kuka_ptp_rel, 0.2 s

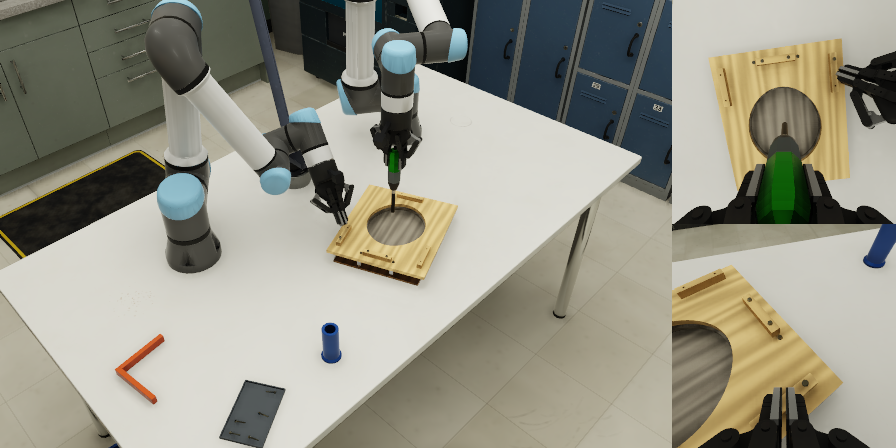R joints 51 6 143 170 127 60, 322 -109 105, 65 -16 -75, -26 -97 -1, 3. L joints 36 6 94 101 90 -39, 410 1 278, 1 -2 -100, -97 -25 -1, 30. Camera 1286 -1002 1202, -56 51 -65, 69 72 -3

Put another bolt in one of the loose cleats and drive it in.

R: PTP_REL {A1 3.84, A2 6.25, A3 0.84, A4 11.37, A5 5.49, A6 -3.07}
R: GRIP(6.5)
L: PTP_REL {A1 0.90, A2 0.57, A3 -0.64, A4 -0.07, A5 0.02, A6 0.91}
L: GRIP(18.4)
